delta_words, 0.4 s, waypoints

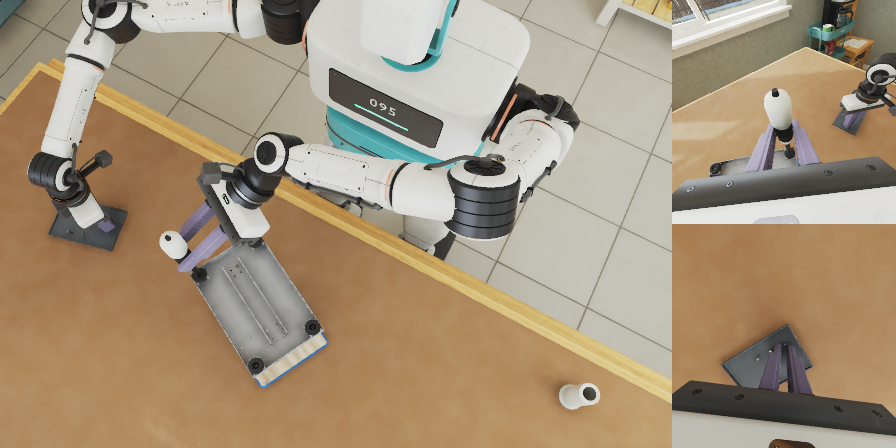R -498 1204 437, 0 100 0, 58 0 -82, 11. L -251 932 281, -67 62 -40, -51 1 86, 29. Base. Camera 1220, 0 94 34, 100 0 0

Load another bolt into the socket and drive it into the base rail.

R close 4 L up 1 tipaway 0 close 29
